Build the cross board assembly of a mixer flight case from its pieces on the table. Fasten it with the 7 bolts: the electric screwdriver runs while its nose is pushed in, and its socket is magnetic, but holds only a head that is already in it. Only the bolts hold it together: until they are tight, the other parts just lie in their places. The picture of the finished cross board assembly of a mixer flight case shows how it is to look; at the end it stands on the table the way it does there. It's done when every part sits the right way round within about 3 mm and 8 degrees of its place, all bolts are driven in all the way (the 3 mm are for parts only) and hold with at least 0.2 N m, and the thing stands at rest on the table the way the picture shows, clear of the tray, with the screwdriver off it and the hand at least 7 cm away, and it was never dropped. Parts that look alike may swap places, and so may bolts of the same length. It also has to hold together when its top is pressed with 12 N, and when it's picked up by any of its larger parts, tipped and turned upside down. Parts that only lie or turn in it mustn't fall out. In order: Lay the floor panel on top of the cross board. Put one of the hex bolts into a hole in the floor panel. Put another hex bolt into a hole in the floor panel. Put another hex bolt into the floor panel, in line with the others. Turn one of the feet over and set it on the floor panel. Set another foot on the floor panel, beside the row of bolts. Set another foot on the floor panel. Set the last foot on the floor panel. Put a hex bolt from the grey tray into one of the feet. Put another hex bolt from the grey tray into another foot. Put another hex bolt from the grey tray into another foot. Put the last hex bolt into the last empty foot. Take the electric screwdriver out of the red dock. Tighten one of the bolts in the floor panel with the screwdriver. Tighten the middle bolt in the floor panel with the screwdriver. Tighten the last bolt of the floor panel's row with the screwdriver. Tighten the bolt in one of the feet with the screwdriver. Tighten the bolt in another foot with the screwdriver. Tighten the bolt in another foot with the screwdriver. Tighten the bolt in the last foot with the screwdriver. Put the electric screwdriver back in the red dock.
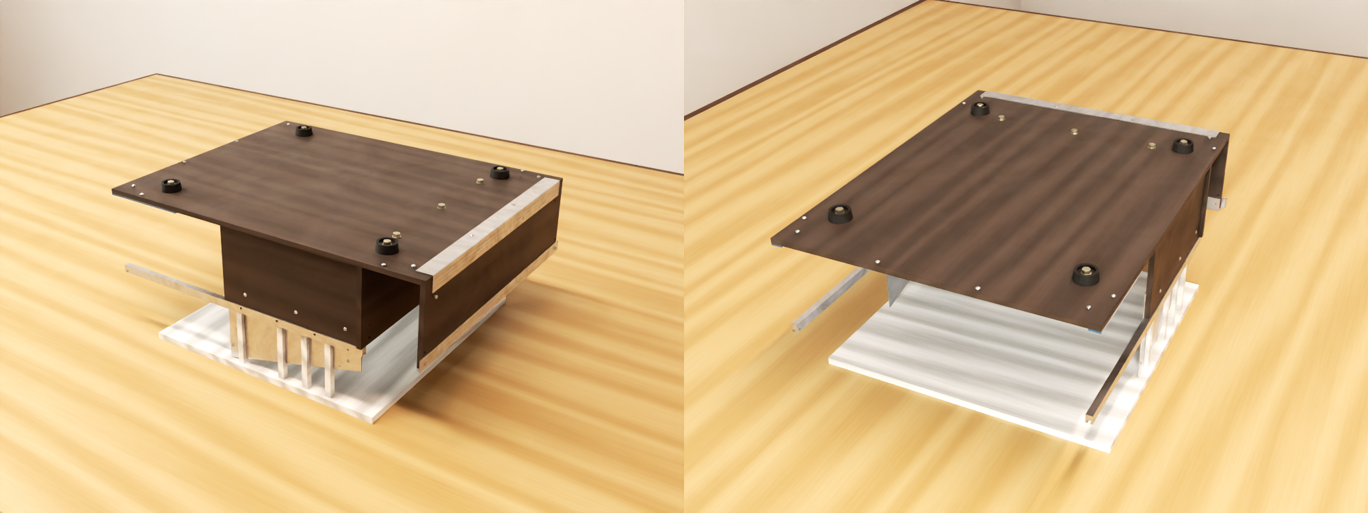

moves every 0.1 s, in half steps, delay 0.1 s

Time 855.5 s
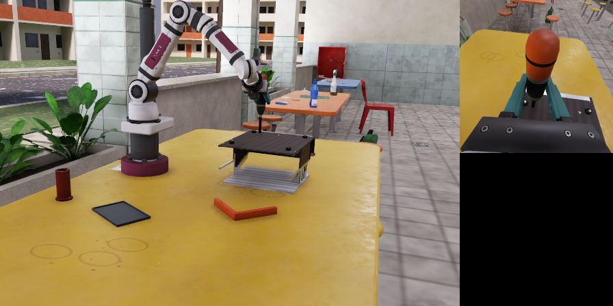C513 R531543642528549582595500468034

R500506500
hold
hold
hold
hold
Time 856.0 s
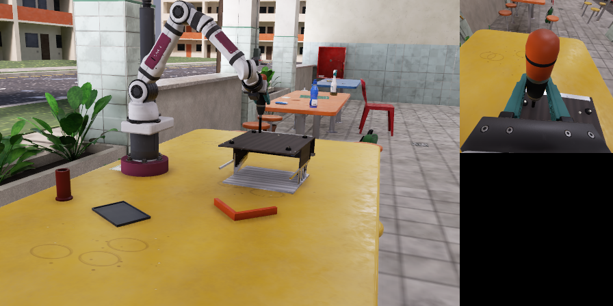C513 R531543642528549582595500468034

hold
R501506498
hold
hold
hold
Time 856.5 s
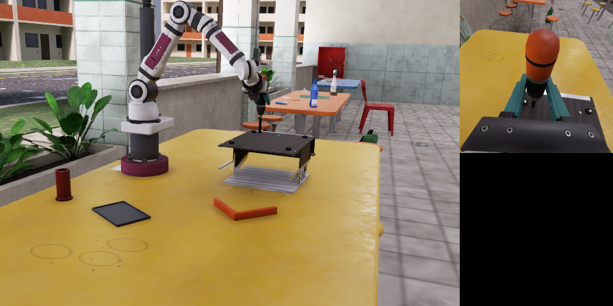C513 R531544642528549582595500468034

hold
hold
hold
R500506500
hold
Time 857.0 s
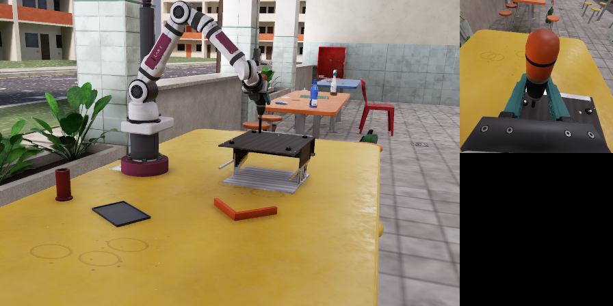C513 R531544642528549582595500468034

hold
hold
hold
hold
hold
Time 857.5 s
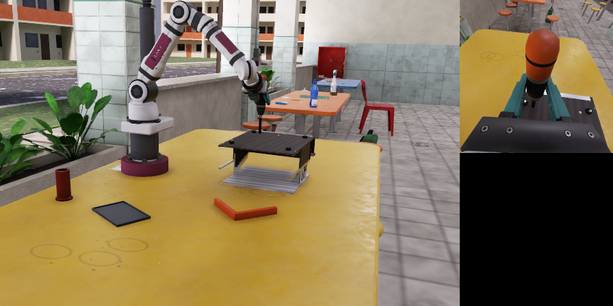C513 R531544642528550582595500468034

hold
hold
hold
hold
R501506498
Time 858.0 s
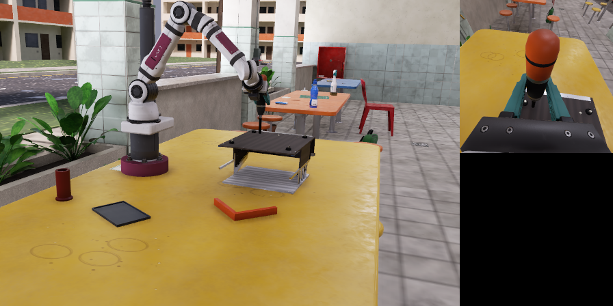C513 R531544642527550583595500469034

hold
hold
hold
hold
hold
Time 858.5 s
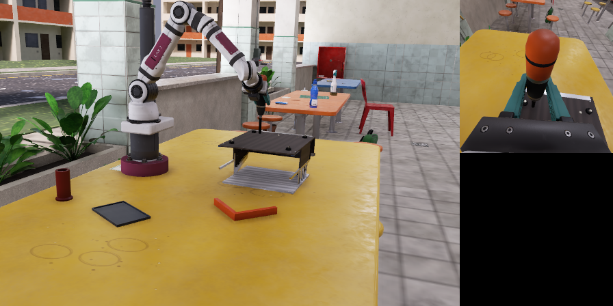C513 R531544642528549582595500468034

hold
hold
hold
hold
hold
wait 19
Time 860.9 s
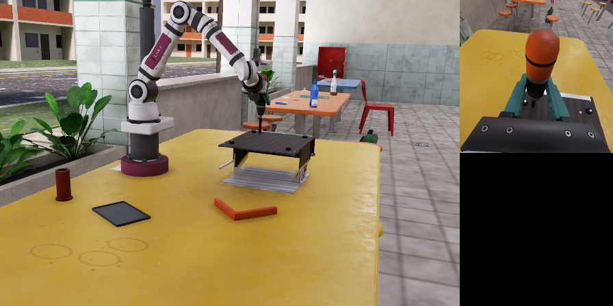C513 R531544642528549582595500468034

hold
hold
hold
hold
hold
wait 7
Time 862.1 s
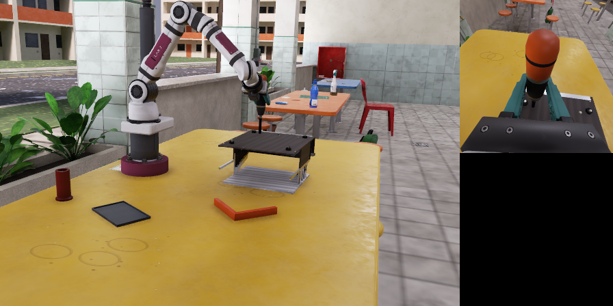C513 R531544642528549582595500467034

hold
hold
hold
hold
hold
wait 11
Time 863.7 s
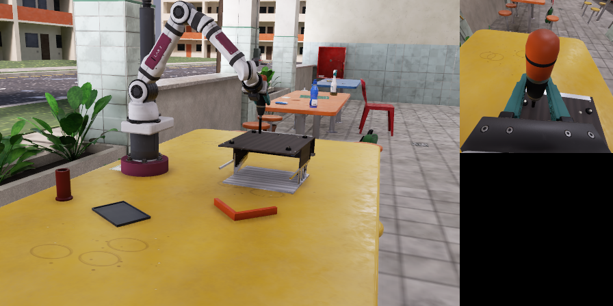C513 R531544642528549582595500467034

hold
hold
hold
hold
hold
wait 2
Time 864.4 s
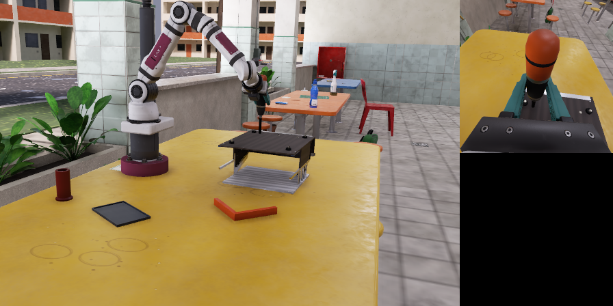C513 R531544642528549582595500467034

hold
hold
hold
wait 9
R498498499
R498494499
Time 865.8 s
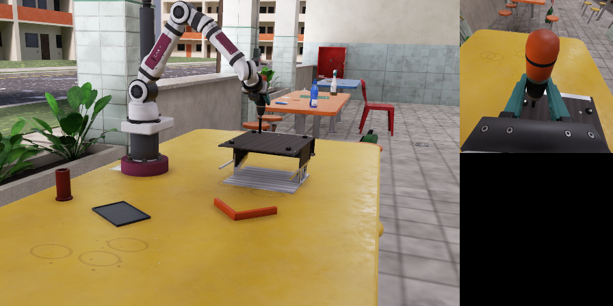C513 R531544642528549582595500467034

R501494498
R501496498
R501494498
R500492497
R500492497
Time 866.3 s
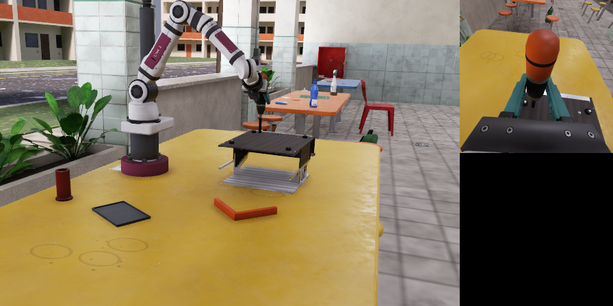C513 R531543642528550582595500468034

R500492500
R499490502
R499486502
R500480500
R499478502
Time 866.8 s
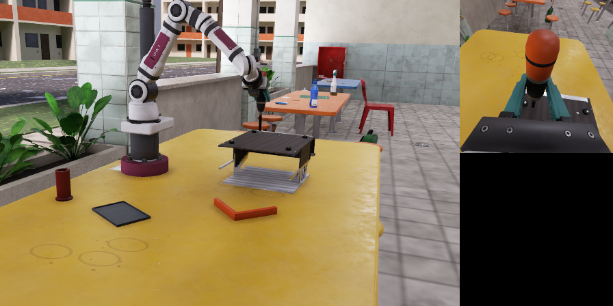C513 R531540642528550582595499468034

R491482508
R481488518
R477492520
R481494518499498502500
R489496512
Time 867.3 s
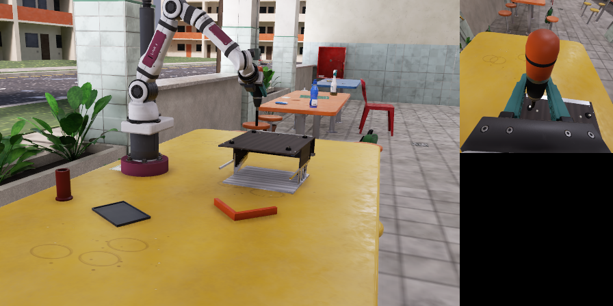C513 R527537646528551582595499468034

R496500502
hold
R498500499
R500500500
hold
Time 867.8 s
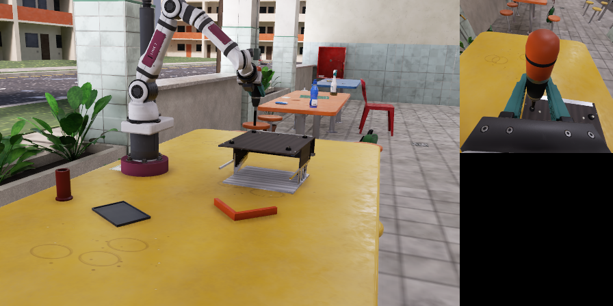C513 R526537646528551582595500468034

hold
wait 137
R498504499500502500500
R497510500500504500500
R499512502
R500510500
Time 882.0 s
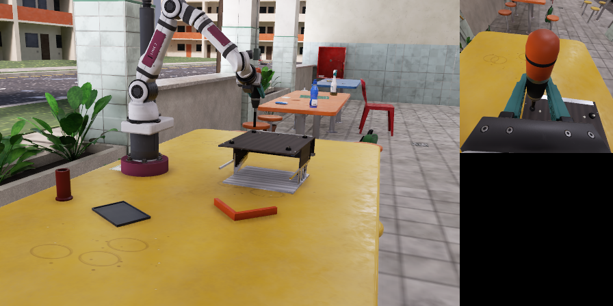C513 R526538646529551581594500466034

R500506500
R500504500
hold
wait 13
R498500499
R498502499
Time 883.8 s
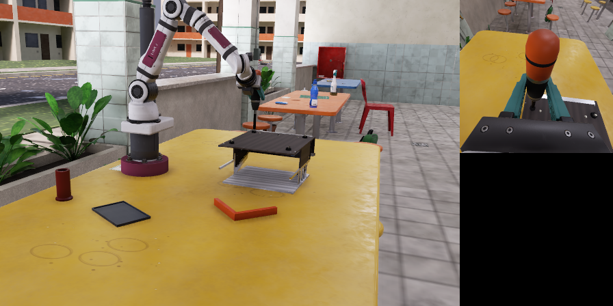C513 R526540646529551581594500466034

hold
R500500497
hold
R498500496
hold
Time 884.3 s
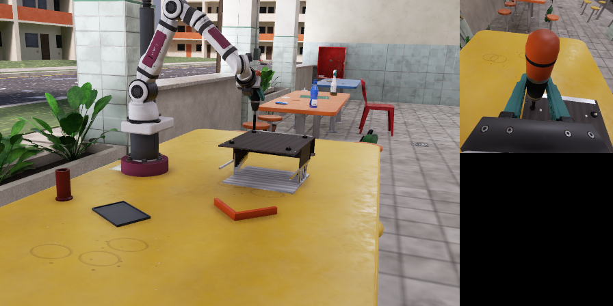C513 R526541646529551581594500466034

hold
R500502500
R500506500
hold
hold
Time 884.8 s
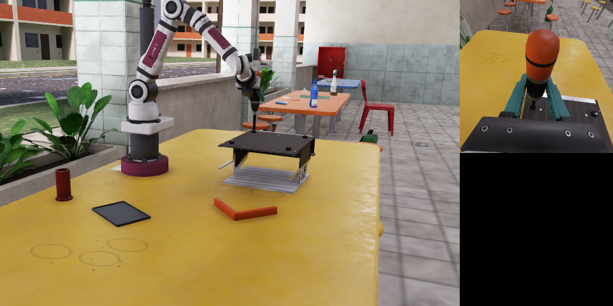C513 R526541645529551581594500466034

hold
hold
hold
hold
hold
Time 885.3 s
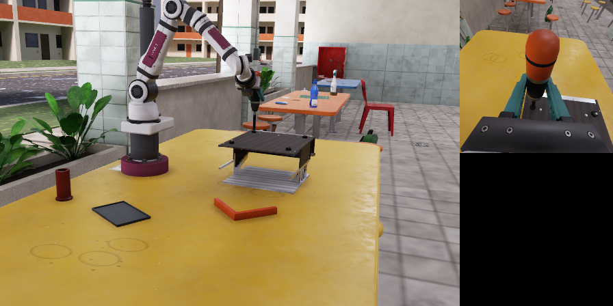C513 R526541645529551581594500466034

hold
hold
hold
hold
hold
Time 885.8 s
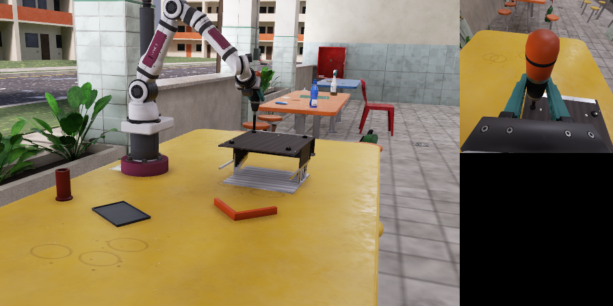C513 R526541645529551581594500466034

hold
hold
hold
hold
hold
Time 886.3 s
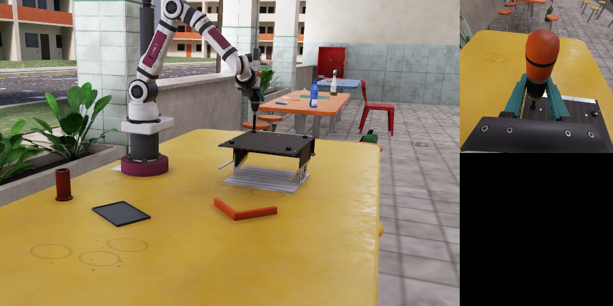C513 R526541645529551581594500466034

hold
hold
hold
hold
hold
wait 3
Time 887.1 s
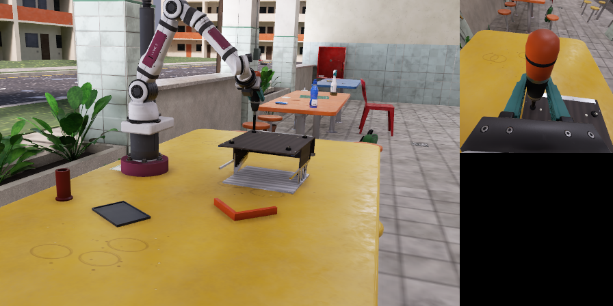C513 R526541645529551581594500466034

R499502502
R500502503
hold
R500502503
R502502504
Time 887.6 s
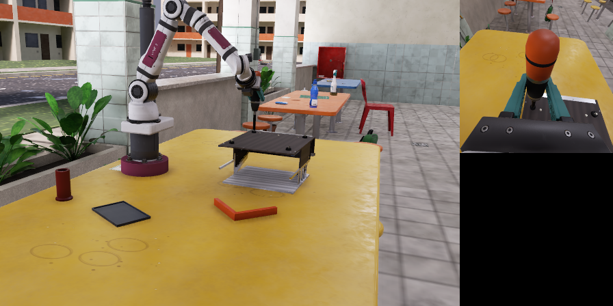C513 R526541646529551581594500466034

hold
hold
R498500499
R498504499
R500506500
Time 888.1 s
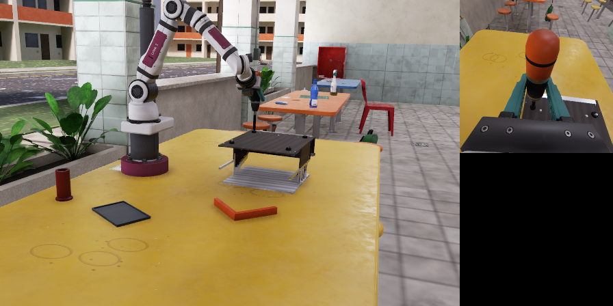C513 R526541646529551581594500466034

R500506500
hold
hold
R500504500
hold
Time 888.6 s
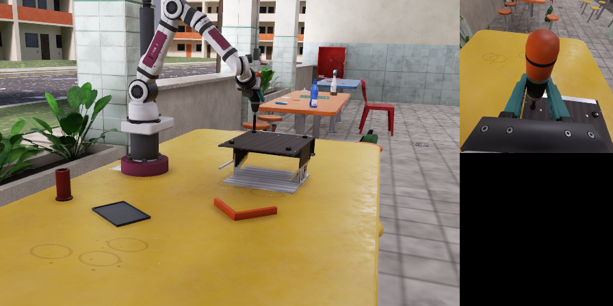C513 R526542646529551581594500466034

hold
R500504500
hold
hold
R500504500
